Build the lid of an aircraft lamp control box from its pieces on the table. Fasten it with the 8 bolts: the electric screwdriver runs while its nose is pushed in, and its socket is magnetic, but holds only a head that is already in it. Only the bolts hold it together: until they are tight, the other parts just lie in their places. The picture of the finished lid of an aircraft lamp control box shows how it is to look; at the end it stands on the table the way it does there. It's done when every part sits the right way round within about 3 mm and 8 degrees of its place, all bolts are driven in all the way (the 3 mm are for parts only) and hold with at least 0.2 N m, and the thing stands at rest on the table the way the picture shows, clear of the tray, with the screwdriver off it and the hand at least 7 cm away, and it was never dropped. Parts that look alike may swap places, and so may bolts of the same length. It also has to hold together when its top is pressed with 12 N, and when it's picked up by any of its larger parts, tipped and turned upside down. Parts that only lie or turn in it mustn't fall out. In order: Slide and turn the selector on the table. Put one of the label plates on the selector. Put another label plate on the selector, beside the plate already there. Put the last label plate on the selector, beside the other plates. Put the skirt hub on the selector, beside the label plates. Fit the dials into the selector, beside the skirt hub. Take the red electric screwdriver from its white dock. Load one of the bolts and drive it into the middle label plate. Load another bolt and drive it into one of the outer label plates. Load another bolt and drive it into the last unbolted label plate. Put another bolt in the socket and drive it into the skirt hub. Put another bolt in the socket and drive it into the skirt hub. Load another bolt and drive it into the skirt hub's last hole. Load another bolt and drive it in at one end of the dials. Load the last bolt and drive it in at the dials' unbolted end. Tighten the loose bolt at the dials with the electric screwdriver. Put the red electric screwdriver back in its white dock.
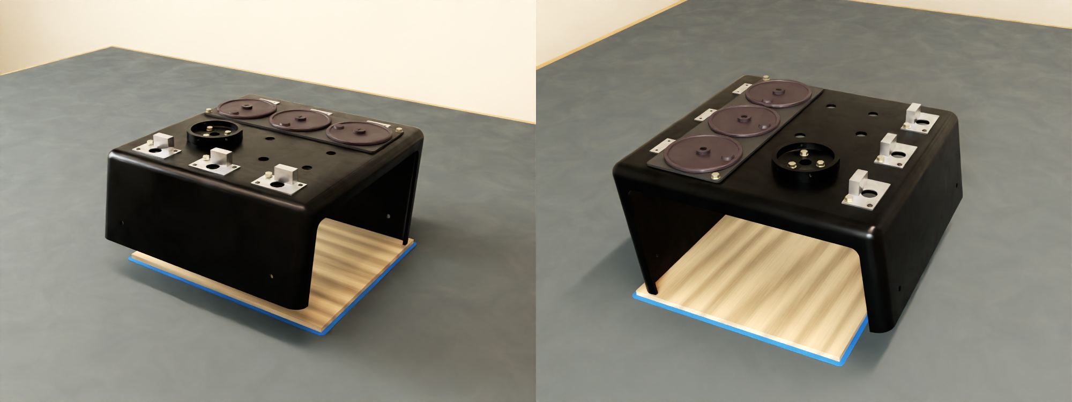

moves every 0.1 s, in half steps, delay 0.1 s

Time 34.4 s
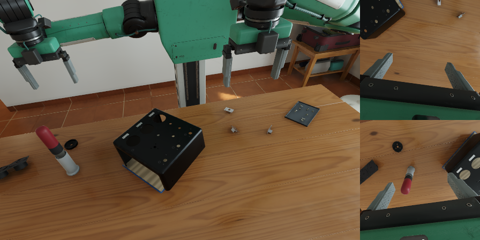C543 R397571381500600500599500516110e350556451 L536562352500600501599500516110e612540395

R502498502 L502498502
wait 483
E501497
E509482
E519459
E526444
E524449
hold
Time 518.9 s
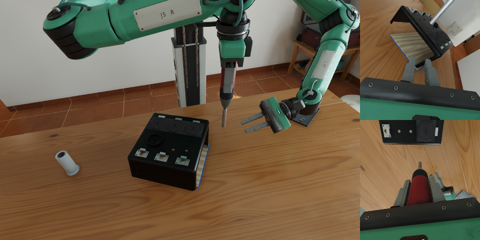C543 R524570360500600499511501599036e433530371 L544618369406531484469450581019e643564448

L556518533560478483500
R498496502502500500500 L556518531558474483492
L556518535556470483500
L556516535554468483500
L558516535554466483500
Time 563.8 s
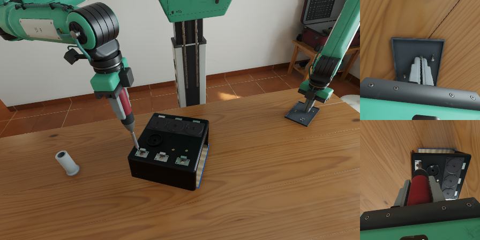C543 R455578350500600500511500599036e376526401 L631651421500600500560500420002e669528473

R500504504
R500502502
R500502502
R500502502
R500504502
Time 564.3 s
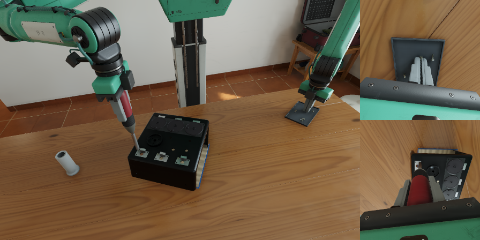C543 R455580351500600500511500599036e376527401 L631651421500600500560500420002e669528473

R500502502
R500500504
hold
hold
hold
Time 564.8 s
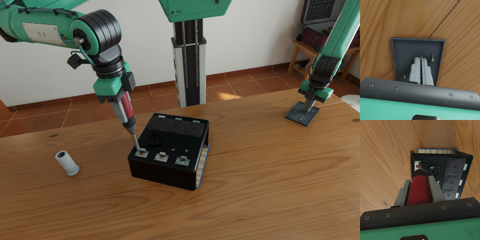C543 R455581351500600499511501599036e376527401 L631651421500600500560500420002e669528473

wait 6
R498500502
R498504502
R498506504
R498508504
hold
R498506502
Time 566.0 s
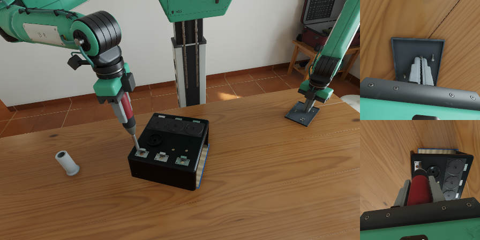C543 R455582351500600499511501599036e376528401 L631651421500600500560500420002e669528473

hold
R500506502
R500508502
hold
hold
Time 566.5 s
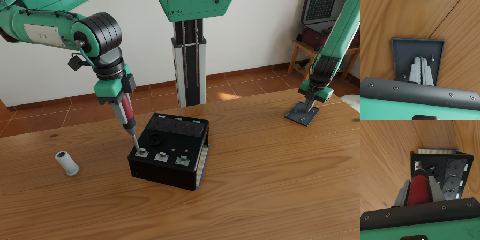C543 R455583351500600499511501599036e376528401 L631651421500600500560500420002e669528473

hold
hold
hold
hold
Re506532504
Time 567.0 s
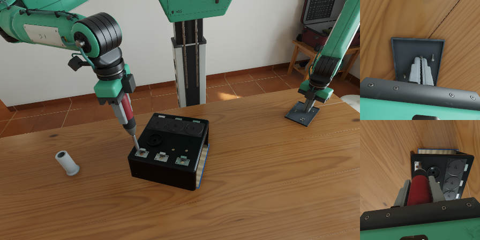C543 R455583351500600499511501599036e376528401 L631651421500600500560500420002e669528473

R498506504
R498508504
hold
R500508502
hold
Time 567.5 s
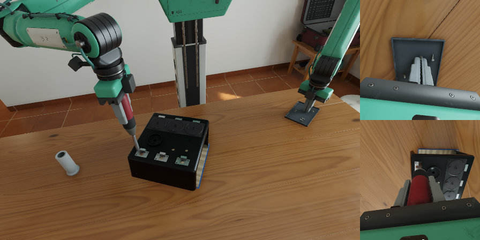C543 R455583351500600499510501599036e377532402 L631651421500600500560500420002e669528473

R498508504
R498508504
hold
hold
R498508502
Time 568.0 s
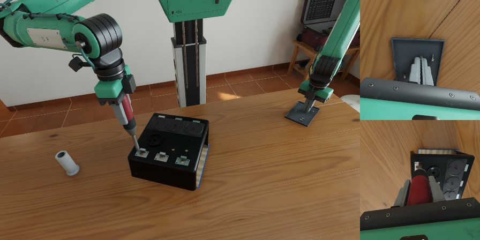C543 R455583351500600499510501599036e377532402 L631651421500600500560500420002e669528473

hold
hold
R500510504
hold
hold
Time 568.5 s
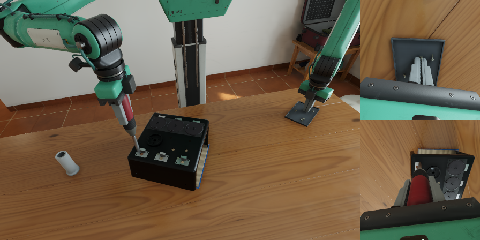C543 R455583351500600499511501599036e377532402 L631651421500600500560500420002e669528473

R498508502
L500500500
hold
hold
hold
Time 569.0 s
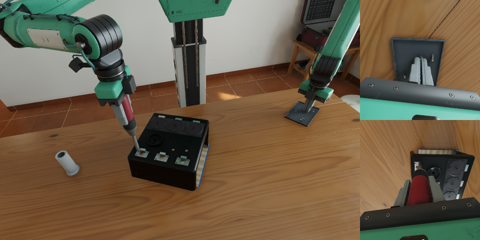C543 R455584351500600499510501599036e377532402 L631651421500600500560500420002e669528473

hold
hold
hold
Re512552510
hold
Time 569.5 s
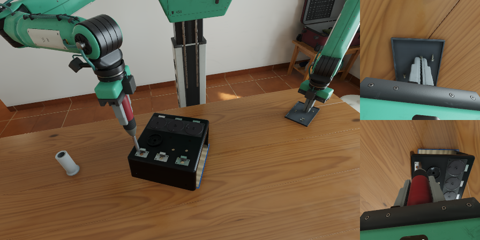C543 R455583351500600499510501599036e377532402 L631651421500600500560500420002e669528473

R498510504
hold
hold
hold
hold
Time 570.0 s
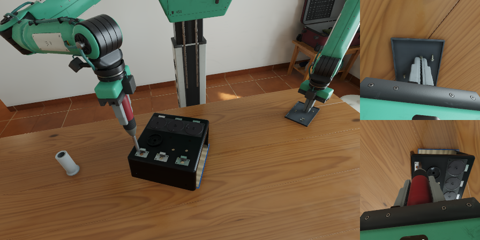C543 R455584351500600499510501599036e378538403 L631651421500600500560500420002e669528473

hold
hold
hold
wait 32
R500502502 L498494500e500494494
R500496504 L496484500500502500500
